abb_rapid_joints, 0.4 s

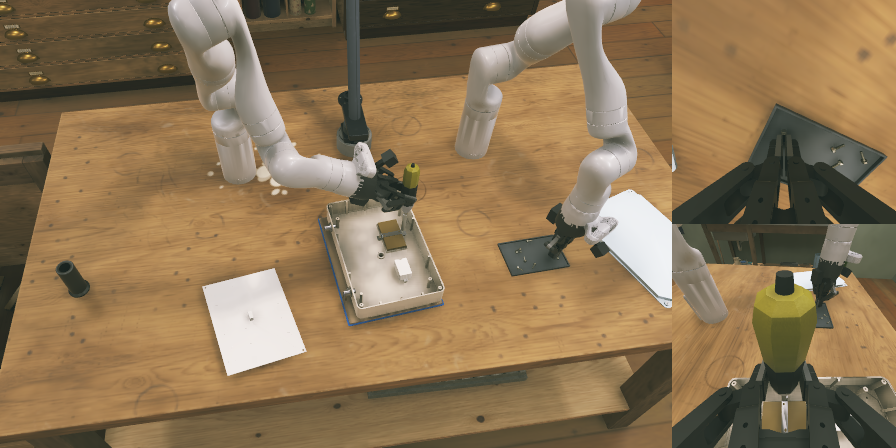R joints 6 36 -20 128 -95 44 -18, 345 55 174, -7 85 -52, 100 9 1, 33. L joints -7 39 9 113 -12 31 -4, 454 421 28, -3 -2 -100, 48 -88 0, 2. Camera 1148 -214 1131, -61 8 -79, 14 99 0
T_ROB_R: MoveAbsJ [6.4,36.4,-20.4,128.0,-94.6,43.7,-18.1], vmax, fine, tool0;
T_ROB_R: g_MoveTo 32.6;
T_ROB_L: MoveAbsJ [-7.2,38.9,9.2,113.0,-12.3,30.8,-3.6], vmax, fine, tool0;
T_ROB_L: g_MoveTo 2.0;

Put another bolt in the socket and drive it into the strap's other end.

T_ROB_R: MoveAbsJ [6.7,36.9,-20.4,128.3,-95.6,43.7,-16.8], vmax, fine, tool0;
T_ROB_R: g_MoveTo 24.0;
T_ROB_L: MoveAbsJ [-7.2,39.1,9.1,113.0,-12.4,30.8,-3.6], vmax, fine, tool0;
T_ROB_L: g_MoveTo 0.0;
